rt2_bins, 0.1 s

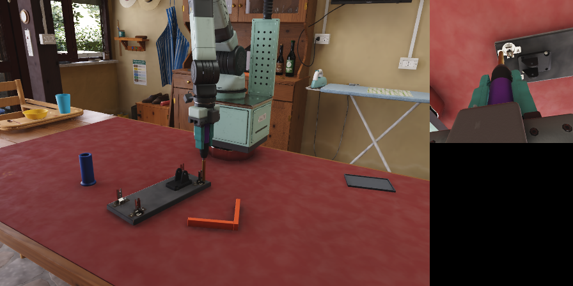R 323 68 909, 0 0 -100, 99 -16 0, 30. Camera 1125 572 1240, -82 -47 -33, -51 86 2

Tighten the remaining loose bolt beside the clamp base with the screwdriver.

0 127 133 129 119 127 128 254
